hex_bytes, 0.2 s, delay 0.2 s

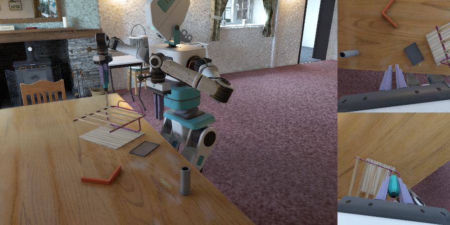R -393 440 1738, -1 100 -1, 39 1 92, 28. L -52 488 1265, 0 100 0, -60 0 80, 12. Base. Camera 1477, -1 35 94, 100 2 0

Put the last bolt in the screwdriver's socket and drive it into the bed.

7E47EA7F9800800800FFF800800800800800800E8D800800800
